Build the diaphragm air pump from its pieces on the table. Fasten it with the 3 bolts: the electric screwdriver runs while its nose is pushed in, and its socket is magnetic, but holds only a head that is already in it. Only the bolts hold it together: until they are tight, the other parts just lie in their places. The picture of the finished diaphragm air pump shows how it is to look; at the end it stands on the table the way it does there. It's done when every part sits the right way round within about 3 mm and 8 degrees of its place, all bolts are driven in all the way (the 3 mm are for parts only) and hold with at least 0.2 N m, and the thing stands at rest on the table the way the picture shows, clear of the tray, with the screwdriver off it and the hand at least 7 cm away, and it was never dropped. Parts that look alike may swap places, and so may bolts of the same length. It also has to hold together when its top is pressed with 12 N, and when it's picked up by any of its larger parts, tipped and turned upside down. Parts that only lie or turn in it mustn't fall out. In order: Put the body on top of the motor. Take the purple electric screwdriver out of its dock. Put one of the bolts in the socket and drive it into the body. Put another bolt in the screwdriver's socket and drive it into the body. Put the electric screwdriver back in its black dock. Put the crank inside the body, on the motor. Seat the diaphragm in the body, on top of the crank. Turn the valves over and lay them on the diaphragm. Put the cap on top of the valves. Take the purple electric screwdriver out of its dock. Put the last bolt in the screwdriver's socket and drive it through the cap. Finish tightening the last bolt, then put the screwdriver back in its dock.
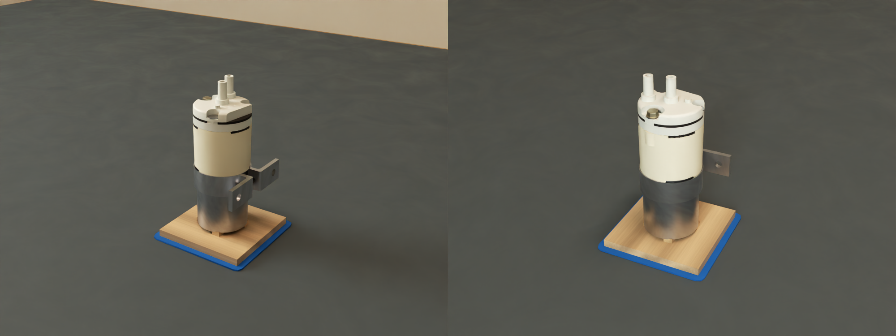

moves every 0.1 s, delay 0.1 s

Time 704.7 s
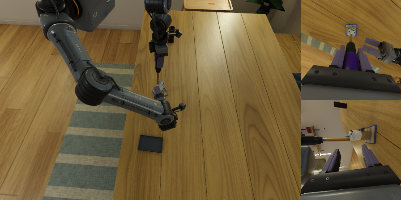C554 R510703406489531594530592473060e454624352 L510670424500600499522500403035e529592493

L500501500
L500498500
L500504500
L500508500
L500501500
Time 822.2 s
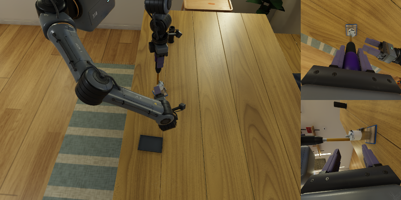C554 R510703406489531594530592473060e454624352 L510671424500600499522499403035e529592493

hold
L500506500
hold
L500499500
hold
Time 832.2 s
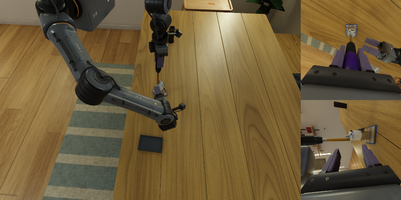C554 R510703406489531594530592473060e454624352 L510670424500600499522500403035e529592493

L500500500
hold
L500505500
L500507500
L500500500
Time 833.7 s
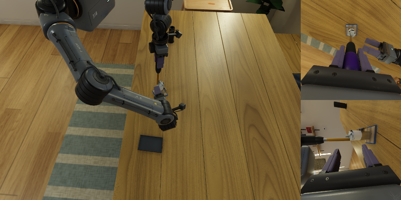C554 R510703406489531594530592473060e454624352 L510671424500600499523500403035e529592493

L500507500
L500500500
L500498500
L500505500
L500507500
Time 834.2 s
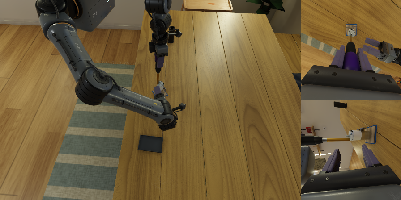C554 R510703406489531594530592473060e454624352 L510670424500600499522500403035e529592493

L500500500
hold
L500506500
hold
L500499500
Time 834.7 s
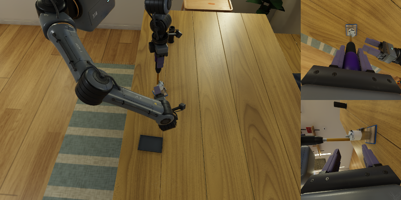C554 R510703406489531594530592473060e454624352 L510671424500600499522499403035e529592493

hold
L500506500
hold
L500499500
hold
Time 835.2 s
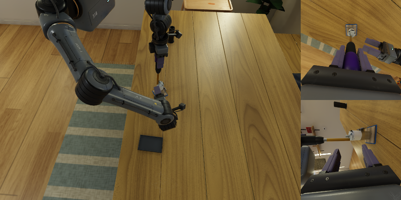C554 R510703406489531594530592473060e454624352 L510671424500600499523500403035e529592493

L500506500
hold
L500500500
L500499500
L500505500
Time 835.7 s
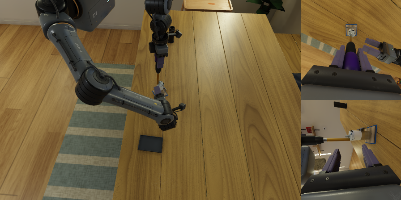C554 R510703406489531594530592473060e454624352 L510671424500600499523500403035e529592493

L500507500
L500500500
L500496500
L500498500
hold
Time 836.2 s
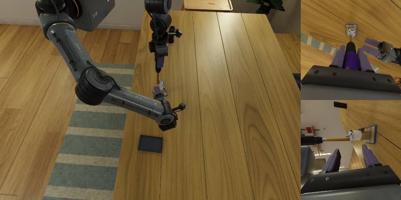C554 R510703406489531594530592473060e454624352 L510670424500600499522499403035e529591493

hold
hold
L500502500
L500507500
L500507500
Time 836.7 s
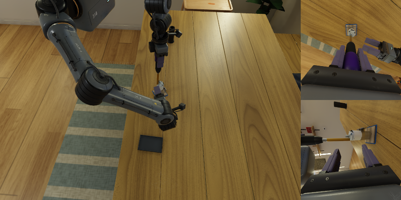C554 R510702406489531594530592473060e454624352 L510670424500600499522499402035e529591494

L500500500
L500498500
L500505500
L500507500
L500500500
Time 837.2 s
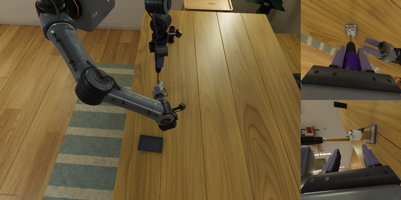C554 R510703406489531595530592473060e454624352 L510671424500600499522499403035e529592493

hold
L500505500
L500507500
L500500500
hold
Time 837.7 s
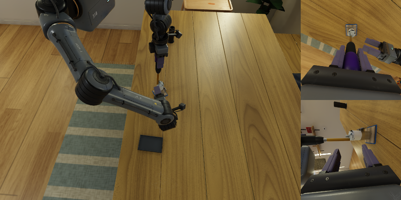C554 R510703406489531594530592473060e454624352 L510671424500600499523500403035e529592493

L500505500
L500507500
L500500500
L500498500
L500505500
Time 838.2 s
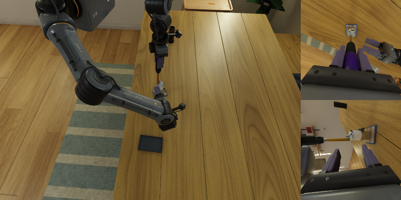C554 R510703406489531594530592473060e454624352 L510671424500600499523500403035e529592493

L500507500
L500500500
hold
L500506500
hold
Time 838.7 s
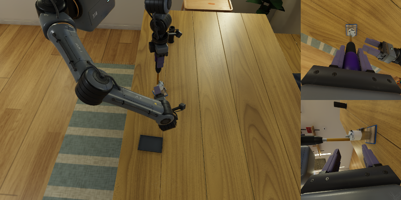C554 R510703406489531594530592473060e454624352 L510670424500600499522499403035e529592493

L500499500
hold
L500506500
hold
L500500500
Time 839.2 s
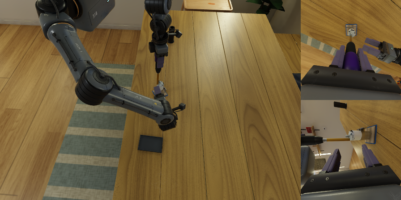C554 R510703406489531594530592473060e454624352 L510671424500600499522499403035e529592493

L500499500
L500505500
L500507500
L500500500
L500498500
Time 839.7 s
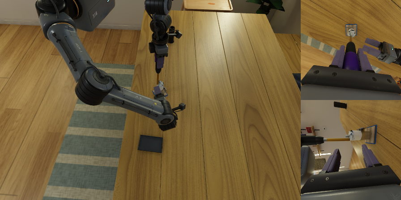C554 R510703406489531594530592473060e454624352 L510671424500600499523500403035e529592493

L500505500
L500507500
L500500500
hold
L500505500
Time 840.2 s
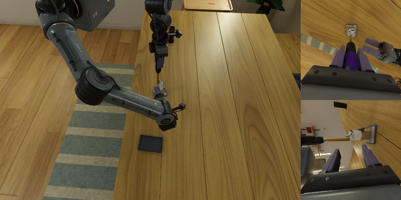C554 R510703406489531594530592473060e454624352 L510671424500600499523500403035e529592493

L500507500
L500500500
hold
L500505500
L500507500
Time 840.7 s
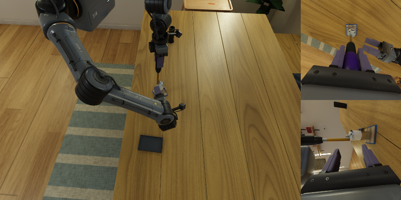C554 R510703406489531594530592473060e454624352 L510670424500600499522500403035e529592493

L500500500
L500498500
L500505500
L500507500
L500500500
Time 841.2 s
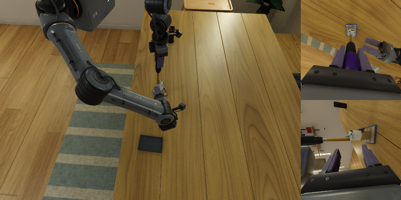C554 R510703406489531594530592473060e454624352 L510671424500600499522499402035e529592493

hold
L500505500
L500507500
L500500500
hold
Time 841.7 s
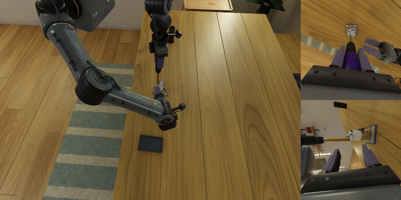C554 R510703406489531594530592473060e454624352 L510671424500600499523500403035e529592493

L500505500
L500507500
L500500500
L500498500
L500505500
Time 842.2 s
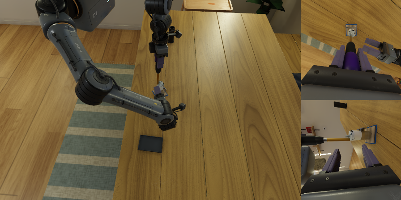C554 R510703406489531594530592473060e454624352 L510671424500600499523500403035e529592493

L500507500
L500500500
hold
L500506500
hold
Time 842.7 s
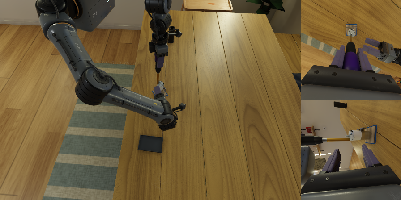C554 R510703406489531594530592473060e454624352 L510670424500600499522500403035e529592493

L500499500
hold
L500506500
hold
L500499500
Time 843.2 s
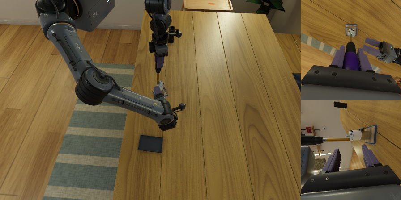C554 R510703406489531594530592473060e454624352 L510671424500600499522499403035e529592493

hold
L500506500
L500507500
L500500500
L500498500
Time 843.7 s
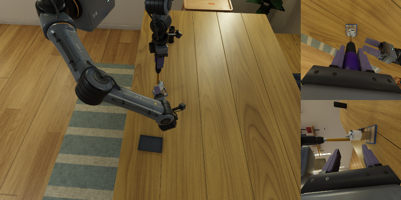C554 R510703406489531594530592473060e454624352 L510671424500600499523500403035e529592493

L500505500
L500507500
L500500500
hold
L500505500
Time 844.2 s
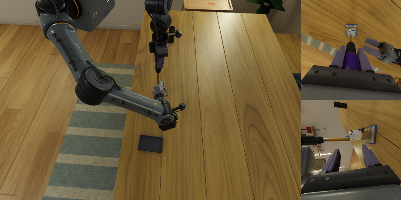C554 R510703406489531594530592473060e454624352 L510671424500600499523500403035e529592493

L500507500
L500500500
L500496500
L500498500
hold
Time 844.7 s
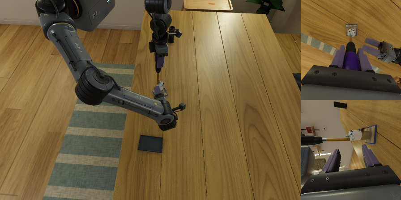C554 R510703406489531594530592473060e454624352 L510670424500600499522499403035e529591493

hold
hold
Le499496501
hold
hold
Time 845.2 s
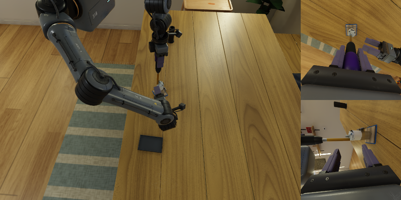C554 R510703406489531594530592473060e454624352 L510670424500600499522499402035e529591494

hold
hold
hold
hold
hold
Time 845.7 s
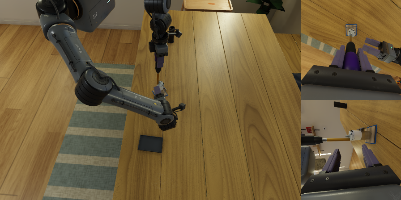C554 R510703406489531595530592473060e454625352 L510670424500600499522499402035e529590494

hold
hold
hold
hold
hold
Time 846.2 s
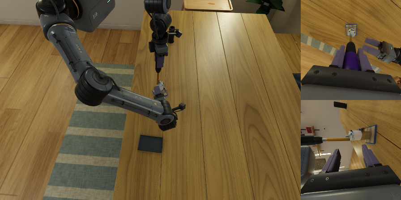C554 R510703406489531595530592473060e454625352 L510670424500600499522499402035e529590494

hold
hold
hold
hold
hold
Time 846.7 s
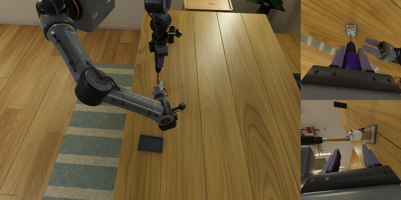C554 R510703406489531595530592473060e454625352 L510670424500600499522499402035e529590494

hold
hold
hold
hold
hold
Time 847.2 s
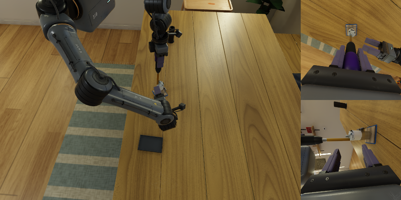C554 R510703406489531595530592473060e454625352 L510670424500600499522499402035e529590494

hold
hold
hold
hold
L500503500
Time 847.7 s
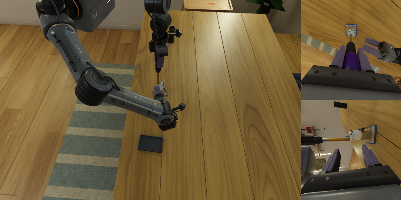C554 R510703406489531595530592473060e454625352 L510670424500600499522499402035e529590494

L500508500
L500505500
L500498500
L500500500
L500507500
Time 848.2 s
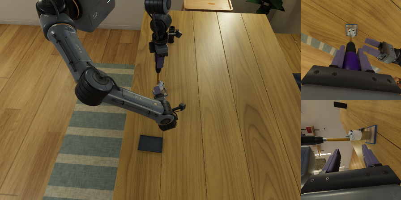C554 R510703406489531594530592473060e454625352 L510670424500600499523500403035e529591494

L500505500
L500498500
L500501500
L500507500
L500505500
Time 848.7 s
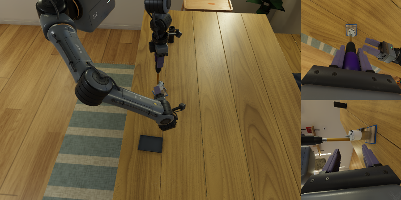C554 R510703406489531595530592473060e454625352 L510671424500600499522499403035e529591494

L500498500
L500501501
L500507500
L500505500
L500498500
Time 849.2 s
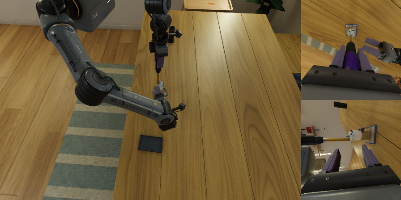C554 R510703406489531595530592473060e454625352 L510671424500600499522499403035e529591494

L500501500
L500507500
L500505500
L500498500
L500501500
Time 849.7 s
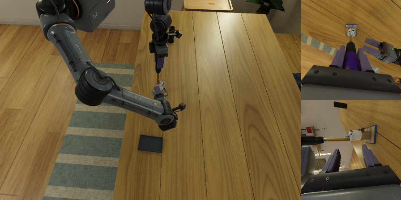C554 R510703406489531594530592473060e454625352 L510671424500600499523500403035e529591493

L500507500
L500505500
L500498500
L500500501
L500507500
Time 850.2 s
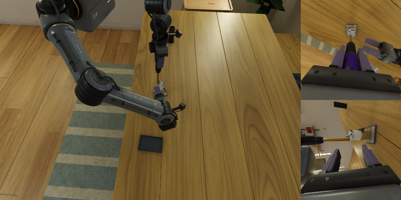C554 R510703406489531594530592473060e454625352 L510670424500600499523500403035e529591493

L500505500
L500498500
L500500500
L500507500
L500505500
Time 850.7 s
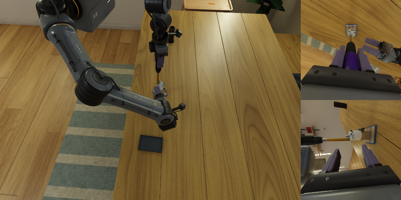C554 R510703406489531595530592473060e454625352 L510671424500600499522499403035e529591494

L500498500
L500501500
L500507500
L500505500
L500498500
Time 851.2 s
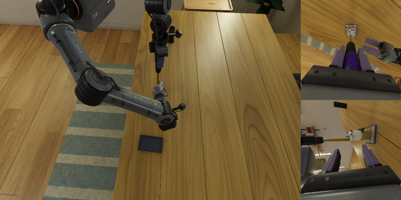C554 R510703406489531594530592473060e454625352 L510671424500600499522499403035e529591494

L500500500
L500507500
L500505500
L500498500
L500500500
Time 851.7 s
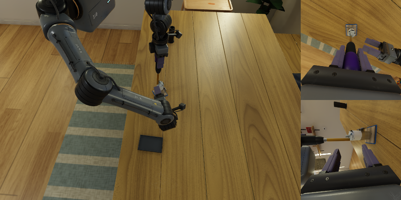C554 R510703406489531594530592473060e454625352 L510671424499600499523500403035e529591493

L500507500
L500505500
L500498500
L500500500
L500507500
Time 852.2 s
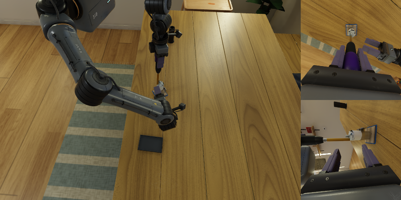C554 R510703406489531594530592473060e454625352 L510670424500600499523500403035e529591494

L500505500
L500498500
L500500500
L500507500
L500505500
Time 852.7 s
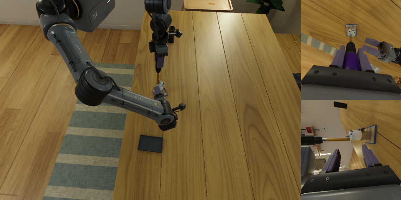C554 R510703406489531594530592473060e454625352 L510671424500600499522499403035e529591494

L500498500
L500500500
L500507500
L500505500
L500498500
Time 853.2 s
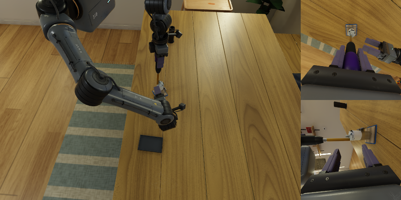C554 R510703406489531594530592473060e454625352 L510671424500600499522499403035e529592494

L500500500
L500507500
L500505500
L500498500
L500500500
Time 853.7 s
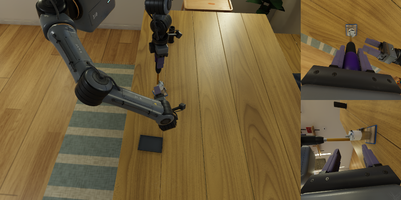C554 R510703406489531594530592473060e454625352 L510671424499600499523500403035e529592493

L500507500
L500505500
L500498500
L500500500
L500507500
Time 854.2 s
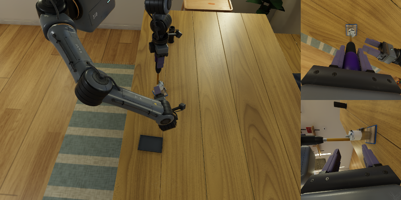C554 R510703406489531594530592473060e454625352 L510671424500600499523500403035e529591494

L500505500
L500498500
L500500500
L500507500
L500505500
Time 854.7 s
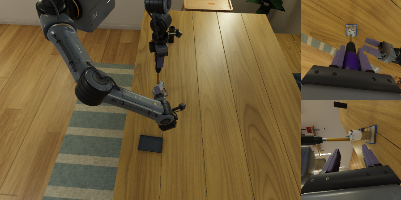C554 R510703406489531594530592473060e454625352 L510671424500600499522499403035e529592494

L500498500
L500500500
L500507500
L500505500
L500498500
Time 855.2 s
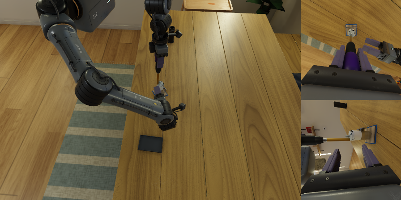C554 R510703406489531594530592473060e454625352 L510671424500600499522499403035e529592494

L500500500
L500507500
L500505500
L500497500
L500497500
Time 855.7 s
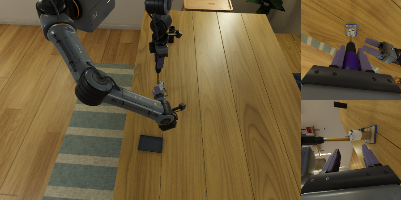C554 R510703406489531594530592473060e454625352 L510671424499600499523500403035e529592494

L500499500
hold
hold
Le500495500
hold
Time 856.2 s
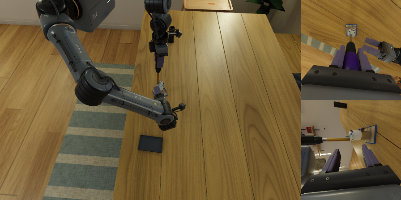C554 R510703406489531595530592473060e454625352 L510670424500600499522499402035e529591494

hold
hold
hold
hold
hold
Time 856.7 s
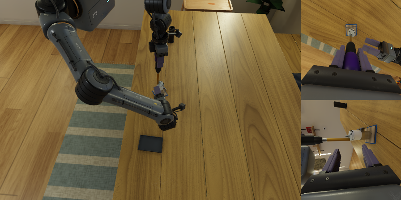C554 R510703406489531595530592473060e454624353 L510670424500600499522499402035e529590494

hold
L500500500
L500505500
L500508500
L500503500
